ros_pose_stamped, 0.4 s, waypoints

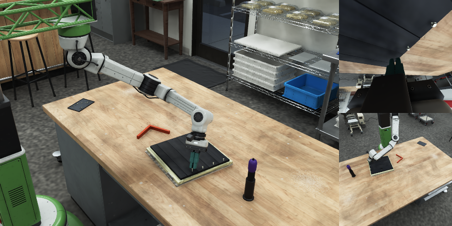R 578 -521 62, -41 -24 -88, 51 -86 0, 6. Base. Camera -331 -1471 1077, 55 68 -49, 77 -63 -1
pose: {position: {x: 0.5783, y: -0.5208, z: 0.0617}, orientation: {x: 0.934, y: 0.258, z: -0.237, w: 0.065}}
gripper: {position: 0.0060}
base: {forward: 0.0000, left: 0.0000, turn_left: 0.000}

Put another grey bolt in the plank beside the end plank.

pose: {position: {x: 0.5770, y: -0.5211, z: 0.0547}, orientation: {x: 0.934, y: 0.258, z: -0.236, w: 0.065}}
gripper: {position: 0.0000}
